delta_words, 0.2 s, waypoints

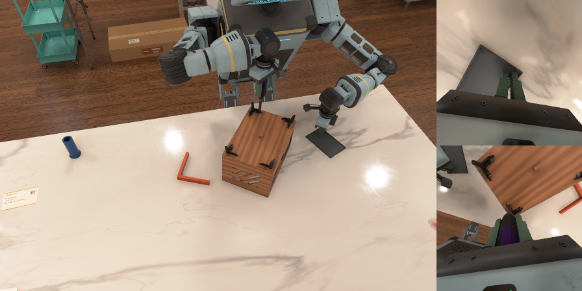R 157 802 947, 1 100 1, -69 1 -72, 29. L 451 1065 987, 7 99 12, 52 -14 84, 7. Base. Camera 1082, -1 76 65, 100 1 0

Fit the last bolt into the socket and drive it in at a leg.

R down 3 near 1 tipaway 0 close 29 L right 0 tipaway 0 close 1 B500500500
